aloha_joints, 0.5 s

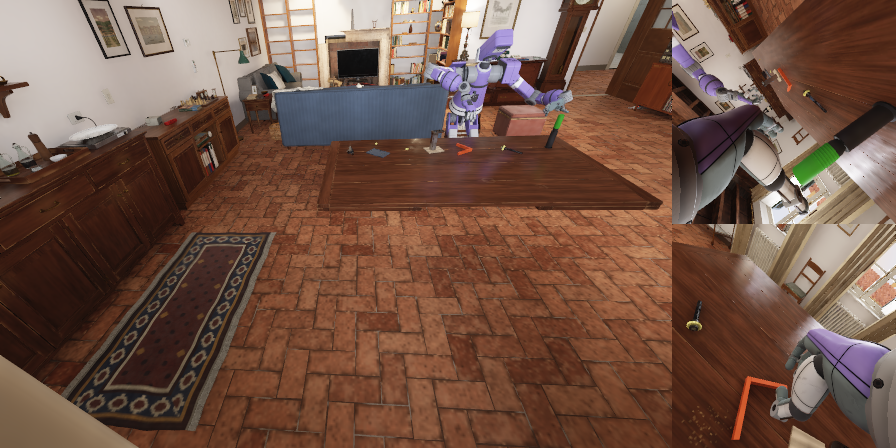R joints 143 53 -124 106 71 -44 50, 578 -200 950, 1 0 -100, 97 23 1, 17, tips 17 25 107, 17 69 108, 6 43 74, -10 40 66. L joints 23 52 23 97 119 -62 -156, 523 385 973, 98 -16 -15, 18 97 15, 96, tips 15 12 123, 21 -106 124, 4 -106 126, -13 -107 122. Torso joints 393. Base. Camera 2592 -937 1571, -80 -9 -59, -7 100 -5
[0.401, 0.911, 0.405, 1.685, 2.077, -1.081, -2.717, 1.00, 0.015, 0.012, 0.123, 0.021, -0.106, 0.124, 0.004, -0.106, 0.126, -0.013, -0.107, 0.122, 2.495, 0.917, -2.158, 1.848, 1.238, -0.768, 0.874, 0.18, 0.017, 0.025, 0.107, 0.017, 0.069, 0.108, 0.006, 0.043, 0.074, -0.010, 0.040, 0.066, 0.393, 0.000, 0.000, 0.000]

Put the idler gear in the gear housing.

[0.400, 0.912, 0.406, 1.689, 2.077, -1.081, -2.714, 1.00, 0.015, 0.012, 0.123, 0.021, -0.106, 0.124, 0.004, -0.106, 0.126, -0.013, -0.106, 0.121, 2.496, 0.920, -2.159, 1.849, 1.239, -0.766, 0.871, 0.18, 0.017, 0.024, 0.107, 0.017, 0.069, 0.108, 0.006, 0.043, 0.074, -0.010, 0.040, 0.066, 0.393, -0.001, -0.027, 0.000]
